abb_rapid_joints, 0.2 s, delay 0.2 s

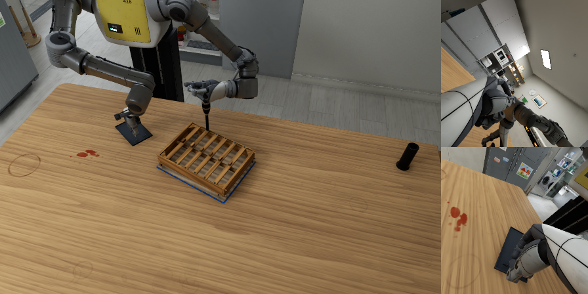R joints 89 -2 -85 71 106 -101 -136, 496 161 813, 12 6 -99, -67 -73 -12, 0, tips 18 41 122, 19 60 124, 7 47 80, -11 43 71. L joints -14 42 37 120 137 -62 29, 418 380 1044, -5 -99 15, -99 3 -13, 0, tips 25 -83 120, 25 -85 101, 6 -35 63, -13 -33 58. Torso joints 662. Base. Camera 1395 764 1816, -66 -18 -73, -25 97 -1
T_ROB_R: MoveAbsJ [89.4,-2.4,-85.0,71.1,106.4,-101.1,-136.0], vmax, fine, tool0;
T_ROB_R: g_MoveTo 0.0;
T_ROB_R: Set_thumb [18.1,41.1,122.5];
T_ROB_R: Set_index [19.3,60.4,123.7];
T_ROB_R: Set_middle [7.0,47.0,80.2];
T_ROB_R: Set_ring [-10.8,43.0,70.9];
T_ROB_L: MoveAbsJ [-14.5,41.6,36.9,119.9,137.4,-61.6,29.4], vmax, fine, tool0;
T_ROB_L: g_MoveTo 0.0;
T_ROB_L: Set_thumb [25.0,-82.5,120.3];
T_ROB_L: Set_index [25.4,-85.0,101.0];
T_ROB_L: Set_middle [5.6,-35.4,62.8];
T_ROB_L: Set_ring [-12.5,-32.6,58.2];
Set_torso [662.2];
Set_base [0.0,0.0,0.0];

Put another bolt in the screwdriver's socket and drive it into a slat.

T_ROB_R: MoveAbsJ [89.4,-2.4,-85.0,71.0,106.4,-101.1,-136.0], vmax, fine, tool0;
T_ROB_R: Set_thumb [17.9,41.0,122.6];
T_ROB_R: Set_index [18.5,59.9,124.1];
T_ROB_R: Set_middle [6.9,46.8,79.7];
T_ROB_R: Set_ring [-10.8,43.0,70.8];
T_ROB_L: MoveAbsJ [-14.5,41.2,36.8,119.6,137.7,-61.5,29.6], vmax, fine, tool0;
T_ROB_L: Set_thumb [28.2,-95.3,109.7];
T_ROB_L: Set_index [25.0,-78.3,99.6];
T_ROB_L: Set_middle [5.2,-39.2,60.2];
T_ROB_L: Set_ring [-12.2,-35.0,55.4];
Set_base [0.0,-0.2,0.0];
